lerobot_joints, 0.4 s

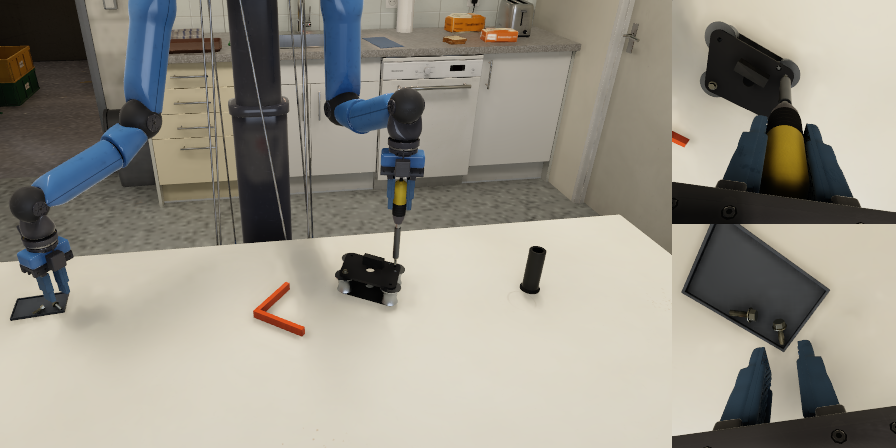R joints 42 11 68 0 -79 -93, 384 -490 53, 0 0 -100, -78 63 0, 26. L joints 16 -5 118 3 -109 -30, 398 297 228, 8 -2 -100, 25 97 0, 31. Torso joints 819. Base. Camera 1479 -25 802, -86 14 -49, 16 99 1
{"right_j1.pos": 42.2, "right_j2.pos": 10.9, "right_j3.pos": 68.0, "right_j4.pos": -0.1, "right_j5.pos": -79.1, "right_j6.pos": -93.1, "right_grip.pos": 27, "left_j1.pos": 16.0, "left_j2.pos": -4.9, "left_j3.pos": 118.3, "left_j4.pos": 2.7, "left_j5.pos": -109.3, "left_j6.pos": -29.8, "left_grip.pos": 33, "t1.pos": 819.0, "forward.pos": 0.0, "left.pos": 0.0, "turn_left.pos": 0.0}

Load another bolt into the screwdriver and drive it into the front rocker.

{"right_j1.pos": 42.3, "right_j2.pos": 12.2, "right_j3.pos": 63.0, "right_j4.pos": 0.0, "right_j5.pos": -75.1, "right_j6.pos": -91.2, "right_grip.pos": 16, "left_j1.pos": 16.1, "left_j2.pos": -5.1, "left_j3.pos": 118.0, "left_j4.pos": 2.6, "left_j5.pos": -108.7, "left_j6.pos": -29.9, "left_grip.pos": 0, "t1.pos": 819.1, "forward.pos": 0.0, "left.pos": 0.0, "turn_left.pos": 0.0}
